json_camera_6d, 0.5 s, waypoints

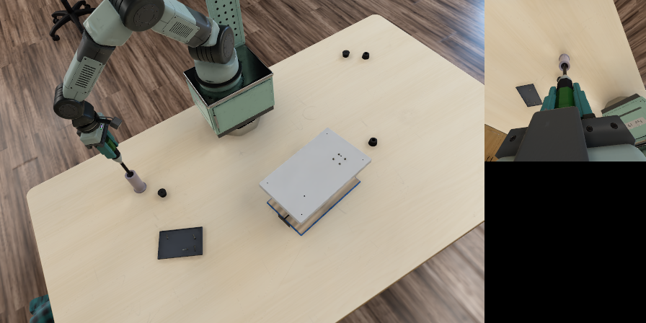R -409 -37 1103, 18 54 82, -4 -83 56, 32. Camera 1084, -13 -54 -83
{"arm": {"position": [-0.409, -0.037, 1.103], "rotation": [-0.982, 0.133, 0.134, -0.036, -0.831, 0.555], "gripper": 0.032}}

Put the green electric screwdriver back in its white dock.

{"arm": {"position": [-0.406, -0.026, 1.119], "rotation": [-0.982, 0.132, 0.134, -0.037, -0.832, 0.553], "gripper": 0.000}}
